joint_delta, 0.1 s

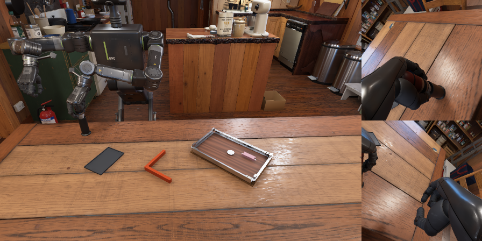R joints 85 83 -73 128 67 -71 48, 426 -333 204, 0 0 -100, 100 0 0, 4, tips 18 33 106, 18 61 107, 7 44 74, -10 40 66, -21 39 60. L joints 72 1 -72 91 43 -83 51, 460 -146 126, -9 -1 -100, -86 51 7, 26, tips 15 -26 124, 24 -65 125, 6 -69 125, -10 -43 56, -22 -42 51. Torso joints 250. Base. Camera 1376 307 658, -84 4 -54, 5 100 0

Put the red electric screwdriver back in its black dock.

R500500500499500500500501t500500500i500500500m500500500r500500500l500500499 L501499502501501497500485t502469488i498510496m499513496r500500500l500500501 B500500500
